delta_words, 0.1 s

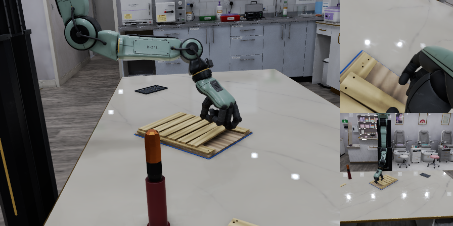R 140 402 1043, -10 99 11, 74 15 -65, 30, tips 22 23 129, 22 90 130, 8 53 89, -13 48 80. Base. Camera 445, -2 32 95, 100 5 0

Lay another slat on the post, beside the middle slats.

R right 2 up 5 away 1 close 1t499500500i500500500m500500500r500500500
